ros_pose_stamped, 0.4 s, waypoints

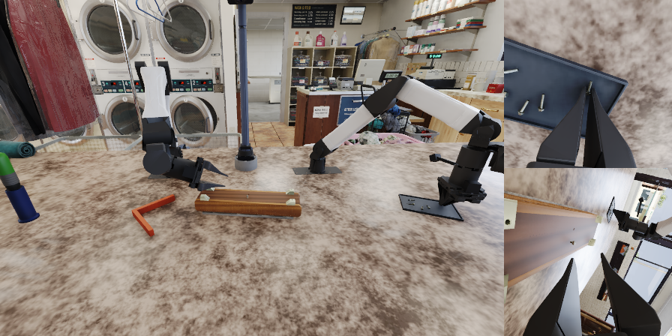R 322 -73 861, -6 93 -37, -42 31 85, 28. L 349 607 776, 0 0 -100, 29 96 0, 6. Camera 922 -11 1167, -91 4 -41, 5 100 -1
right_pose: {position: {x: 0.3224, y: -0.0731, z: 0.8609}, orientation: {x: -0.197, y: 0.803, z: 0.553, w: 0.098}}
right_gripper: {position: 0.0278}
left_pose: {position: {x: 0.3490, y: 0.6070, z: 0.7756}, orientation: {x: 0.147, y: 0.989, z: -0.001, w: 0.000}}
left_gripper: {position: 0.0062}

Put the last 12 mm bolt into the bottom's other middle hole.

right_pose: {position: {x: 0.3228, y: -0.0732, z: 0.8613}, orientation: {x: -0.198, y: 0.804, z: 0.552, w: 0.101}}
right_gripper: {position: 0.0279}
left_pose: {position: {x: 0.3535, y: 0.6066, z: 0.7750}, orientation: {x: 0.212, y: 0.977, z: 0.000, w: 0.001}}
left_gripper: {position: 0.0033}
